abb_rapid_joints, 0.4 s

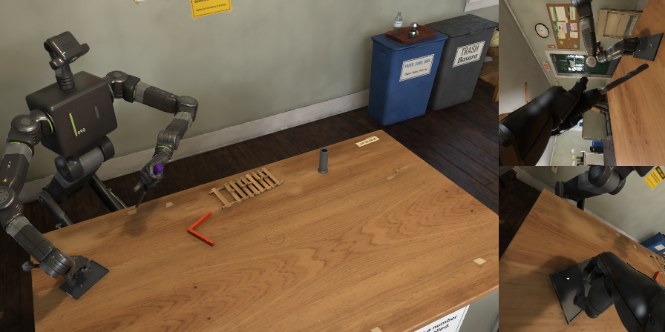R joints 66 51 -74 50 106 -99 -131, 443 -434 784, 1 -5 -100, -62 79 -4, 3, tips 18 34 107, 18 60 108, 6 43 74, -10 41 66, -22 39 59. L joints 76 21 -74 87 -99 22 122, 581 -117 1027, 71 -44 -55, 28 89 -35, 0, tips 64 -96 79, 21 -29 72, 5 -27 62, -11 -25 57, -29 -45 74. Torso joints 278. Base. Camera 1569 -866 2001, -49 64 -59, 81 58 -5
T_ROB_R: MoveAbsJ [66.5,51.1,-74.3,50.1,105.9,-99.3,-131.0], vmax, fine, tool0;
T_ROB_R: g_MoveTo 2.8;
T_ROB_R: Set_thumb [17.9,33.7,106.8];
T_ROB_R: Set_index [18.3,60.0,107.7];
T_ROB_R: Set_middle [6.0,43.1,74.0];
T_ROB_R: Set_ring [-9.7,40.5,66.3];
T_ROB_R: Set_little [-21.6,39.4,59.3];
T_ROB_L: MoveAbsJ [76.1,21.1,-74.3,87.4,-99.2,21.8,121.7], vmax, fine, tool0;
T_ROB_L: g_MoveTo 0.0;
T_ROB_L: Set_thumb [64.4,-96.4,78.8];
T_ROB_L: Set_index [20.9,-29.1,72.5];
T_ROB_L: Set_middle [5.3,-26.8,62.4];
T_ROB_L: Set_ring [-11.3,-25.2,57.2];
T_ROB_L: Set_little [-28.9,-45.2,74.2];
Set_torso [278.4];
Set_base [0.0,0.0,0.0];

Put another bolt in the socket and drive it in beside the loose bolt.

T_ROB_R: MoveAbsJ [66.6,49.2,-78.0,47.4,106.9,-106.3,-143.7], vmax, fine, tool0;
T_ROB_R: g_MoveTo 2.7;
T_ROB_R: Set_thumb [18.0,33.8,106.7];
T_ROB_R: Set_index [18.2,59.6,107.7];
T_ROB_R: Set_middle [5.7,43.7,73.4];
T_ROB_R: Set_ring [-10.5,40.5,66.2];
T_ROB_R: Set_little [-21.4,39.4,59.4];
T_ROB_L: MoveAbsJ [76.1,21.1,-74.4,87.3,-98.9,22.0,121.6], vmax, fine, tool0;
T_ROB_L: Set_thumb [64.2,-96.0,79.8];
T_ROB_L: Set_index [21.6,-28.9,68.5];
T_ROB_L: Set_middle [5.4,-28.0,61.1];
T_ROB_L: Set_ring [-11.4,-26.1,54.5];
T_ROB_L: Set_little [-28.9,-45.1,74.0];
Set_torso [279.9];
